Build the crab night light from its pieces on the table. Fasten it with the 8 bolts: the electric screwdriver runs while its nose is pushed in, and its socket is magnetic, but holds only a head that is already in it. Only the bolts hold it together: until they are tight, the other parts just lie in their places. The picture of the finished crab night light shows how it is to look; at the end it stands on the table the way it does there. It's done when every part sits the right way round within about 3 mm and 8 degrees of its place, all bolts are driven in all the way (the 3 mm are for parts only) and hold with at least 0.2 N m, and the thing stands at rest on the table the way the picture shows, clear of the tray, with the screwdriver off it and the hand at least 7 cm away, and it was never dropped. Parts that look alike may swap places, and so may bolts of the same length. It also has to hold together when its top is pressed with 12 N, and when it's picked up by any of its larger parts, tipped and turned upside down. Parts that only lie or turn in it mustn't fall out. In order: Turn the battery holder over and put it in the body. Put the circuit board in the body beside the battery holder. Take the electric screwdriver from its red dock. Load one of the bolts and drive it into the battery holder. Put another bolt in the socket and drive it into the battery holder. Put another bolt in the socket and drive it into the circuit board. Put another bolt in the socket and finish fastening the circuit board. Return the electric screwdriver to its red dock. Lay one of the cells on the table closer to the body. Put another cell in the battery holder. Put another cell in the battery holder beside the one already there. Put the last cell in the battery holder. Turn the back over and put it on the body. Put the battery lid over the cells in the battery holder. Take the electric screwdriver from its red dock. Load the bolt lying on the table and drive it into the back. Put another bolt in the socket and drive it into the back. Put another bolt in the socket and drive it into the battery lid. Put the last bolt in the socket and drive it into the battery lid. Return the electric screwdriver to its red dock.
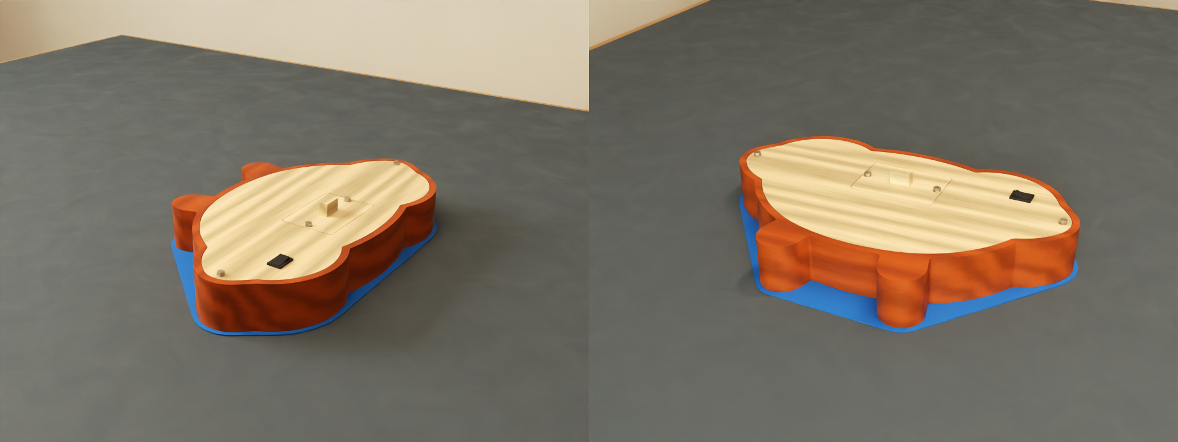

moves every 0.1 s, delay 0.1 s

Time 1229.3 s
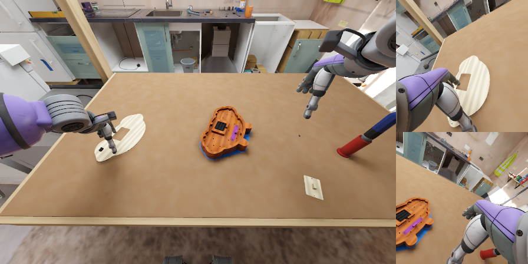C550 R570555323500600500534500594096t515488623i521605624m504606626r488607622e618528253 L416604326505599489543488410071t515512623i515396624m507457574r490460566e378527253 E500550

R497503502497504506500t500515501i500487501m500489500r500489500 L496494505501495501500t500490501i500512501
R496505503495507509500t500512500i500489500m500487500r500489500 L493499511501490502500t500489500i500508499
R495506504493509512500t499512500i500489500m500487500r500489500 L490504516502486502500t500490495i500509491
R494508505492509513500t499513500i500489500m500488500r500489500 L488506518502484503500t500488488i500511484
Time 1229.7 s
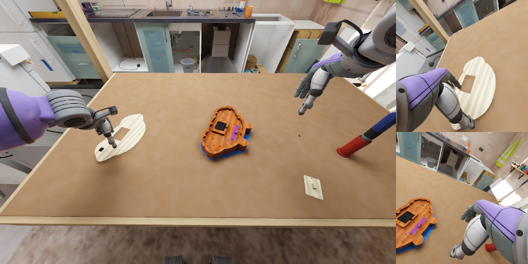C550 R568556324489599494541510590070t515506624i521590626m504592625r488593622e617529255 L413603329504599491553490416051t515499624i515410625m507457574r490460566e379527255 E500550

R495508505493509513500t500513500i500489500m500488500r500489500 L487507518502483503500t501488483i501511483
R495508504493510513500t500504500i500489500m500488500r500488500 L488506518503483503500t501490487i501509490
R495508503493510513500t500502500i500495500m500495500r500490500 L488506518503483503500t501493492i501503496
R495508504492510513500t500502500i500495500m500495500r500495500 L488506519502483504500i500504499e515502522
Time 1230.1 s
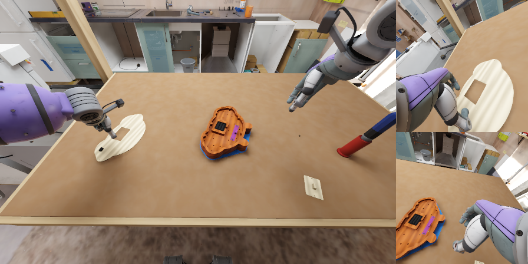C550 R566559325471595487549527583045t515518624i521578626m504578625r488581622e616530257 L408605336502600494570494429031t516485609i516423608m507457574r490460566e383529262 E500550

R495509504492509513500r500497500 L488507519502483504500t500496499i500502500
R494509504492510513500t500501500m500499500 L487506520503482503500i501503500r500500499
R494509503493510513500t501509499i500494499m500497500 L486506518502482503500t500493499i501507498m500500498r500500497
R495509503493509513500t500501500i500500499m500499500e500502499 L487505517502484503500t501490498i502510497m500500497
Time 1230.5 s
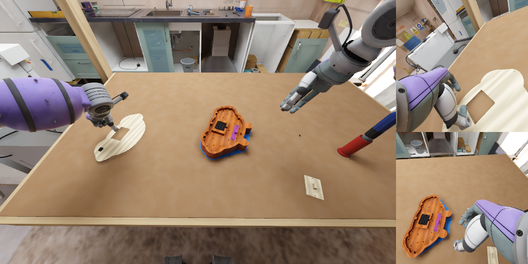C550 R566564334451585482554546570039t515519625i521573626m504574625r488574622e618534266 L406609353499600498587500450024t516480606i516427607m507457574r490460566e393532280 E500550

R496509504492510513500i500501500 L490507515502486503500t500501500i499498500m500500501r500500501
R495509504492510513500m500501500 L493511510502490502500i499494502
R494510504493510514500 L496515505501495502500
R494509503493510513500 L499516502
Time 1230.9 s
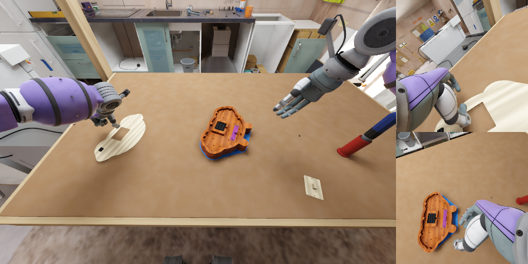C550 R559567328430569481551567554038t515521624i521573625m504573625r488574622e614535258 L397612351495600500595504470021t516478606i517428607m507457574r490460566e397534278 E500550

R495508502492510513500 L500513501
R494509503492509513500 L500507500
R494510503493509513500
R493509502493510513500
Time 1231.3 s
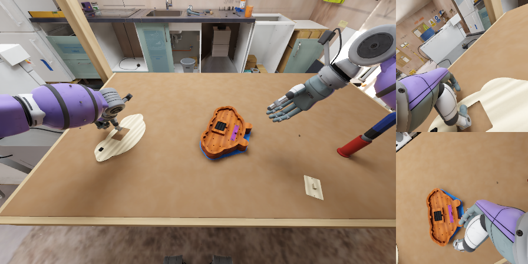C550 R556570330416552485543581539038t515520625i521573626m504573625r488574622e614538258 L397617351494600500595505470023t516480606i517426608m507457574r490460566e399537280 E500550

R493509502492511513500
R493509503492510513500
R493510503493510514500
R493510502493510514500
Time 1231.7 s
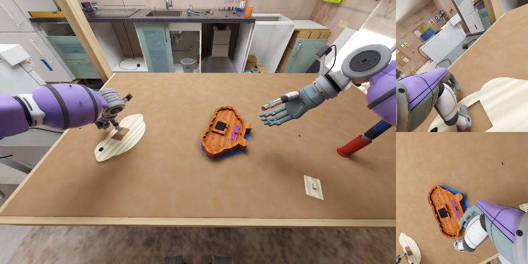C550 R552573331406533494531592523038t515520625i521573626m504573625r488574622e615541257 L397617351494600500595505470023t516480606i517426608m507457574r490460566e399537280 E500550

R493509502492509513500
R493509502492509513500
R493509502493509512500
R494509501493509511500
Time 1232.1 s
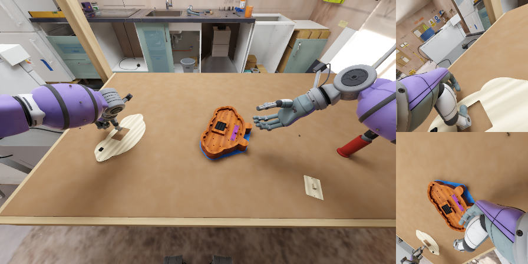C550 R548577332401513505513599508038t515520625i521573626m504573625r488574622e615545255 L397617351494600500595505470023t516480606i517426608m507457574r490460566e399537280 E500550

R495507501494508510500
R497505501496506507500
R498503501498503504500e501499498
R499501500
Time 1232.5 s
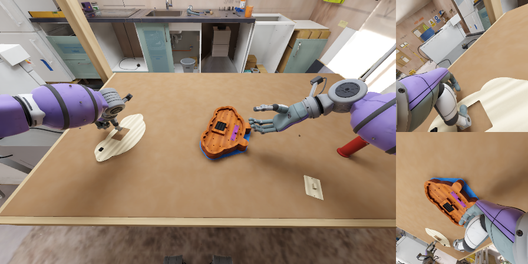C550 R546579333401501515501600500038t515520625i521573626m504573625r488574622e615548253 L397616351494600500595505470023t516480606i517426608m507457574r490460566e399537280 E500550

hold
R500501500500500500500
hold
R500500500
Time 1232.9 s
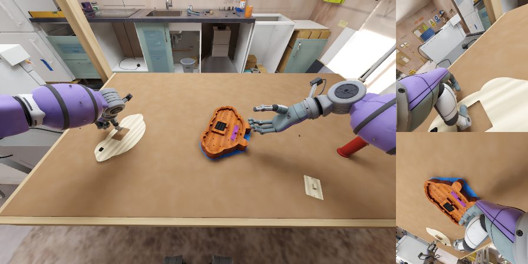C550 R546579333401500516500600499038t515520625i521573626m504573625r488574622e615547253 L397617351494600500595505470023t516480606i517426608m507457574r490460566e399537280 E500550

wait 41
L500502500
L500507500
L500511500
L500511499
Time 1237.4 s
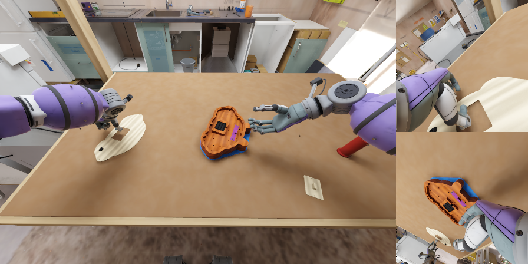C550 R546579333401500515500600499038t515520625i521573626m504573625r488574622e615547253 L397618351494600500595505470023t516480606i517426608m507457574r490460566e399538280 E500550

L500510499e503502502
L500509500
L500507500
L500504500
